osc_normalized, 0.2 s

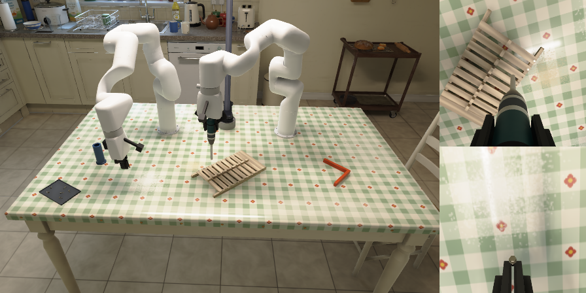R 511 -428 106, 1 10 -100, 99 -11 0, 2. L 442 -62 263, 0 1 -100, -27 -96 -1, 34. Camera 1507 12 891, -82 -3 -57, -4 100 1

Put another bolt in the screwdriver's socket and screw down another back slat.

[-0.032, 0.274, 0.011, 0.134, 0.002, 0.216, 1.00, 0.000, 0.000, 0.000, 0.000, 0.000, 0.000, 0.99]
